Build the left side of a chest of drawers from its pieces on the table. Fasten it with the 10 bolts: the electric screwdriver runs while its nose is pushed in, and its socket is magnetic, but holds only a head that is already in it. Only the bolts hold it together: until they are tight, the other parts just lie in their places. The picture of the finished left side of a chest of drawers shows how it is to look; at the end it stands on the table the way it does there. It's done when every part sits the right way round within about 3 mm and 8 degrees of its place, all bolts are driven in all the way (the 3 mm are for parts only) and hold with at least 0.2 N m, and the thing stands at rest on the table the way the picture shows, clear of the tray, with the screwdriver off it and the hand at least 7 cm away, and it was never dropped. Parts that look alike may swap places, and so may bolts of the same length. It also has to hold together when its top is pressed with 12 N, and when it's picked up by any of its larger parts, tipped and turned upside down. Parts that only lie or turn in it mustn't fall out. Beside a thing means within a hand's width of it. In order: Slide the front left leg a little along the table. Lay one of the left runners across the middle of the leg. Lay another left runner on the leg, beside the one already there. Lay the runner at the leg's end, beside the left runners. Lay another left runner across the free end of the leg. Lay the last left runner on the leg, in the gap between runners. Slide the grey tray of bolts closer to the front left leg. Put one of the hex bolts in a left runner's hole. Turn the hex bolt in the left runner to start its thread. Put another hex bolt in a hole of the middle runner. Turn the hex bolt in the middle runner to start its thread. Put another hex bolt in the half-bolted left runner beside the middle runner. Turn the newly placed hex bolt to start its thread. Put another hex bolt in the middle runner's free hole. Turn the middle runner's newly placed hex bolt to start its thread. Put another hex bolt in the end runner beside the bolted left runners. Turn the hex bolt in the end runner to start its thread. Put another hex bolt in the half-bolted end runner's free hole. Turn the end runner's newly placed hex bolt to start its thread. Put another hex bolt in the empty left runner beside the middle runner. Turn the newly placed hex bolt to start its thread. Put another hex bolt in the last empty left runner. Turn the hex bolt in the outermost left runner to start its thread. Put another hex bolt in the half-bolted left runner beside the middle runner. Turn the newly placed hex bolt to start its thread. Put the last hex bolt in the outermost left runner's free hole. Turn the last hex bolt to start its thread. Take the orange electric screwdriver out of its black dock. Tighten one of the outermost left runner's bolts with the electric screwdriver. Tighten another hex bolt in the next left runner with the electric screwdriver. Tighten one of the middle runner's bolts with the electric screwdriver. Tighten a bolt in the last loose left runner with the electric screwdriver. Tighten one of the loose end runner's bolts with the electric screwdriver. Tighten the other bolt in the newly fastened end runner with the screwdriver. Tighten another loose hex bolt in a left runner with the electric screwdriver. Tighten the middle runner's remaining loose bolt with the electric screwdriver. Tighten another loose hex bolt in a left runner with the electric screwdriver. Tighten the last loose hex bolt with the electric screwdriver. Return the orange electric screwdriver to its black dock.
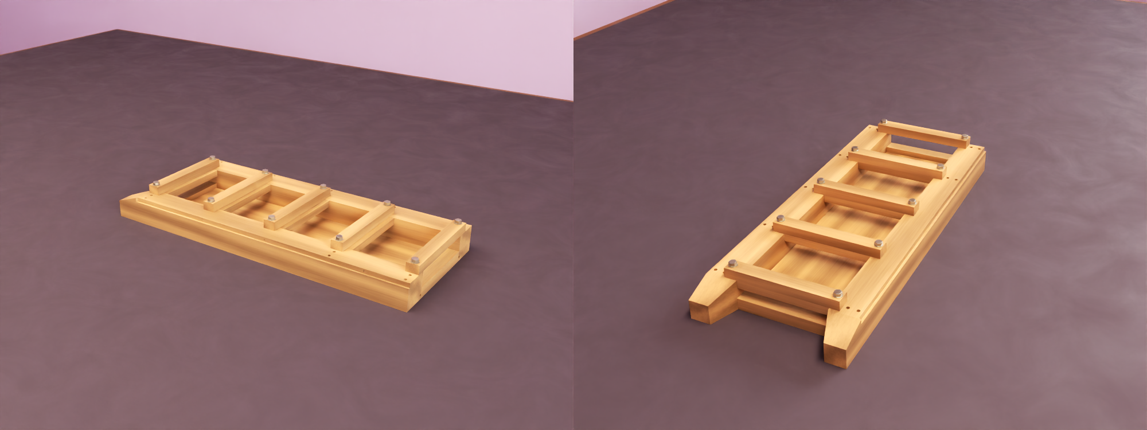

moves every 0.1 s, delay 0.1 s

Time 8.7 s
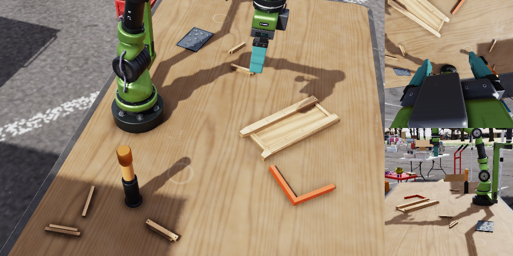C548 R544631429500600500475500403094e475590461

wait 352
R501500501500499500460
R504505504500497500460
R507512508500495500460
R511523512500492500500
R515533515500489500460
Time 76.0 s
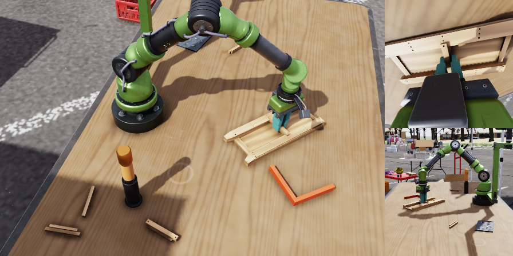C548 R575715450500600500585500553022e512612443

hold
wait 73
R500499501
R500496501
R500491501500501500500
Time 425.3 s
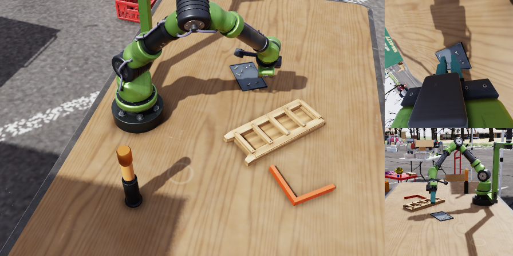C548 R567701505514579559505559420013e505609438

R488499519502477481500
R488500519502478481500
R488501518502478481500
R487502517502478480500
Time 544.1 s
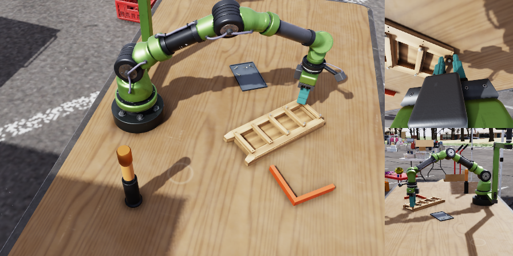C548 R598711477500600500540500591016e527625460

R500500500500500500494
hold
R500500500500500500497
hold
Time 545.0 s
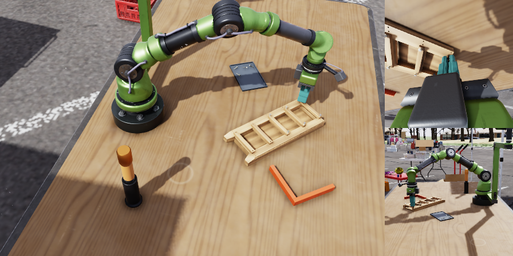C548 R598711477500600500541500591006e527625460

R499502501
R499502501500506500500
R499502501500526500500
R499502500501545501500
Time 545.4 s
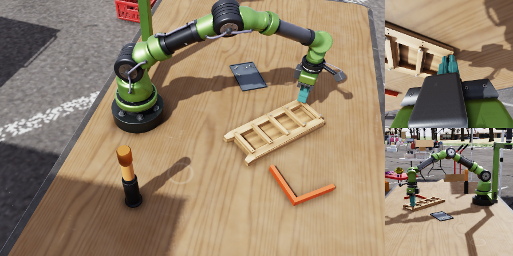C548 R598711477501600499555500583006e527624461

R499502500501553501500
R499502501500554500500
R499502501500554500500
R499502501501553501500
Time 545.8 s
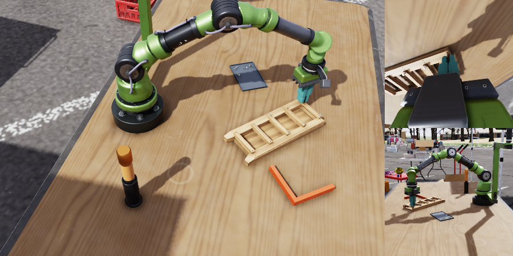C548 R598711477501600499598499519006e526623465

R499502501501553501500
R499502501500554500500
R499502501500554500500
R499502501501554500500
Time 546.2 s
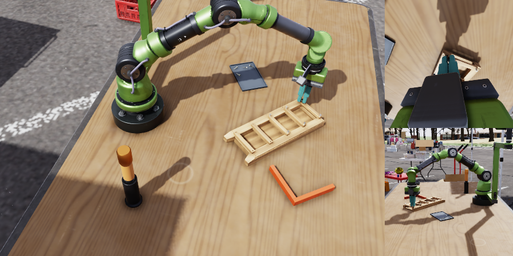C548 R598711477501600499582499443006e526623470

R500502501501554500500
R500502501501554501500
R500502501501554501500
R500502501501554500500
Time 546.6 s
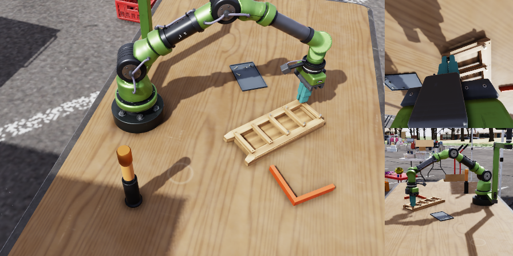C548 R598711477500600500515500401006e526623474

R500502501500553500500
R500502501500553500500
R501502501500554500500
R501502501500554500500
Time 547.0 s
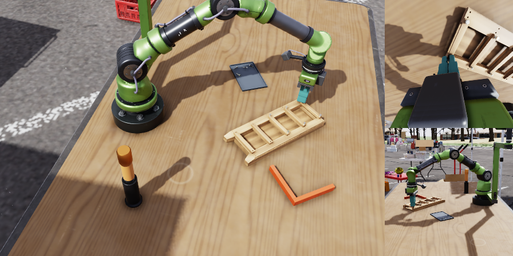C548 R598711477500600500440500420006e526624479

R500502501500554499500
R500502500500554499500
R500502500501554500500
R500502500501554500500
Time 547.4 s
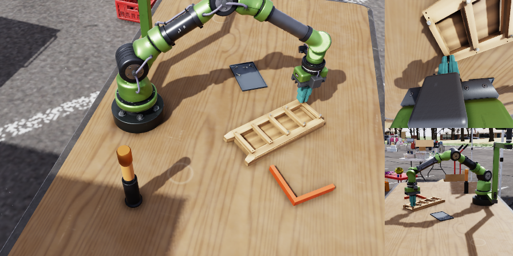C548 R598711477500600500401500488006e525625484

R499502500500554500500
R499502500500553501500
R499502500500554501500
R499502500500554501500
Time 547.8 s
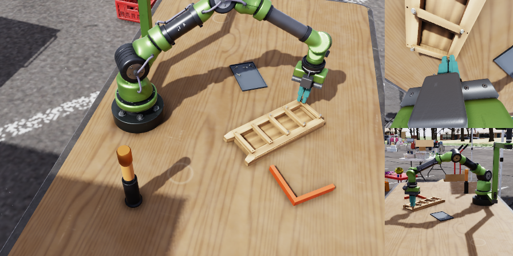C548 R598711477501600501422500563006e525627490

R499502500500554501500
R499502501500554501500
R499502500500554501500
R499502500500553501500
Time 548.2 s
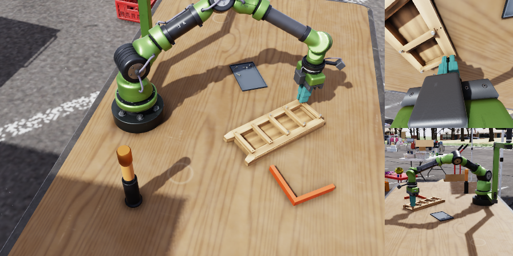C548 R598711477501600501492500600006e525630495

R499502500500553501500
R499502501500547501516
R499502501500528501500
hold
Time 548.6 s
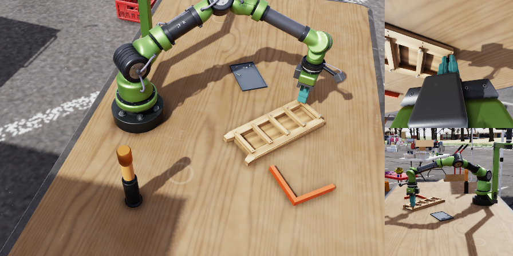C548 R598711477501600500552499586006e525634499

hold
hold
hold
hold
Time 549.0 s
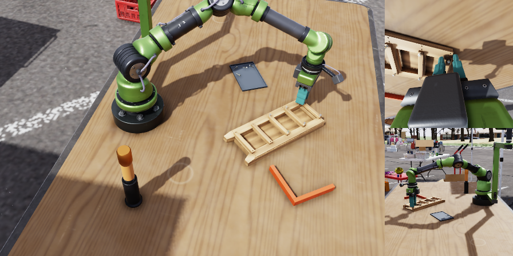C548 R598711477500600500553500585022e525634499

hold
hold
hold
hold
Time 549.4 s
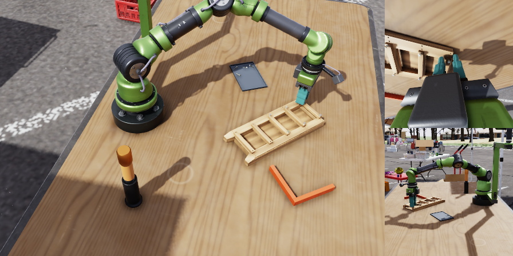C548 R598711477500600500553500585022e525634499

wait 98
R500499500
R500497500
R500495500
R497493503501501501500
R491491507503502503491
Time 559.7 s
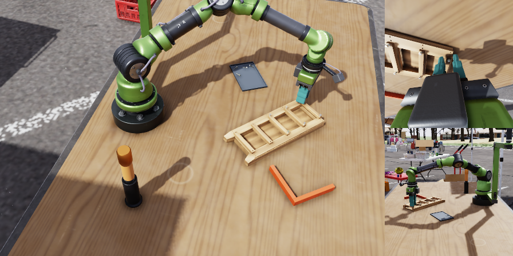C548 R597709478499600501553500585022e525633499

R483492513506503506500
R477494520509504508500
R470497526511505511500
R466499531513506514500
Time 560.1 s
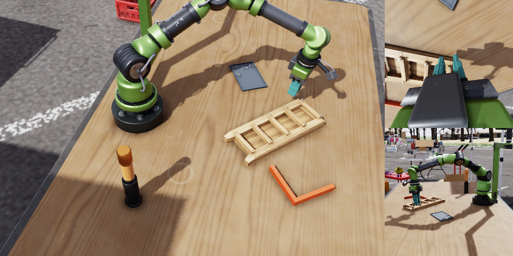C548 R587706486489598514558496581013e522629499

R464501534514506515500
R464501533514506515500e495498505
R463501532513506516500e495502510
R463500531513506516500
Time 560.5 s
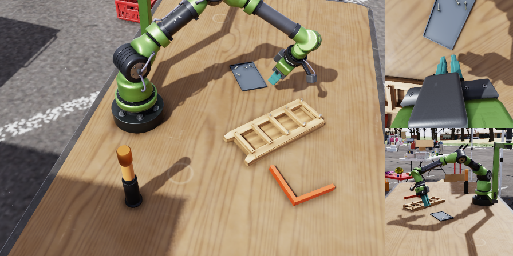C548 R572707501470589535567493574013e520627502

R462500530513505516500
R463501529512505516500
R466505527511505516500
R470509524510504515500
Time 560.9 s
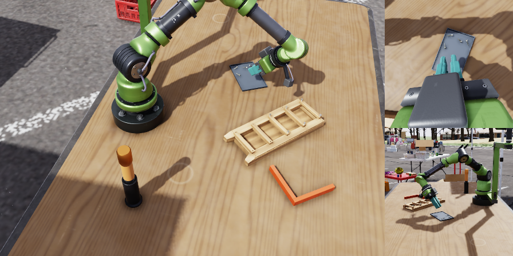C548 R556708514455572553574497567013e518626503

R478512518508503512500
R485512512506502508500
R492510507504501504500
R497507503
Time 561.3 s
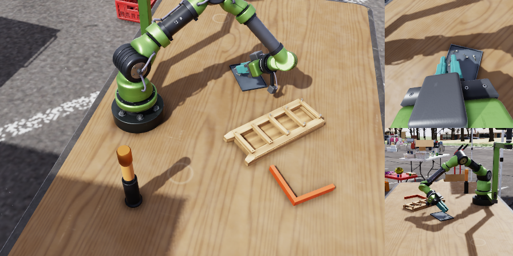C548 R549712520448560561576500565013e521630503

R500504500
hold
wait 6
R500500500500500501500
hold
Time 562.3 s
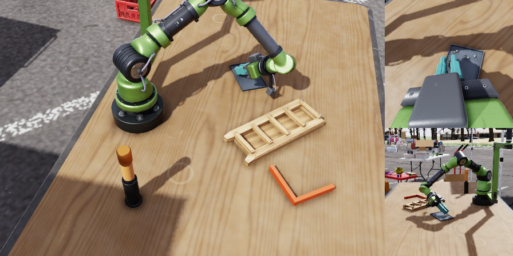C548 R549713520448560561576500565013e521630503

hold
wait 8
R500502500
R500504499
R500506499
